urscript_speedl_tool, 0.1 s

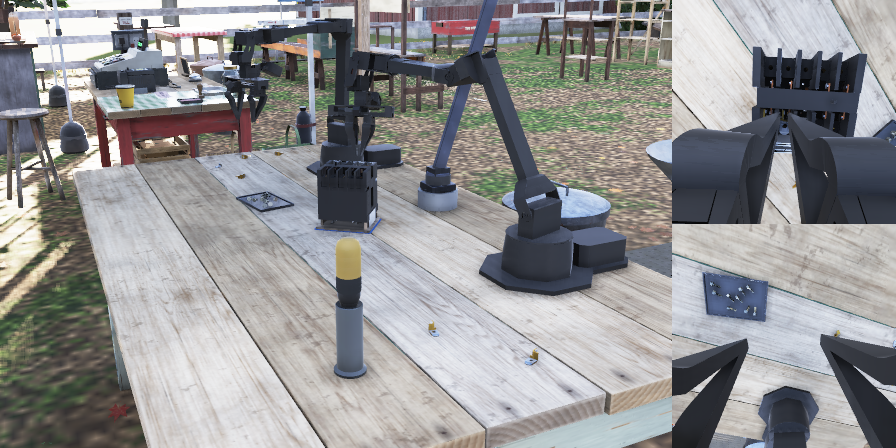R -247 314 1887, -3 100 -2, -69 -1 72, 66. L 46 351 1597, -6 97 -22, -96 1 29, 7. Camera 525, -1 31 95, 100 2 0

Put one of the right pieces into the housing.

speedl(in_tool([0.000, 0.000, 0.000, 0.00, 0.00, 0.00]), a=5) # right
rq_move(0) # right
speedl(in_tool([0.079, 0.009, -0.055, -0.06, -0.06, 0.03]), a=5) # left
rq_move(226) # left
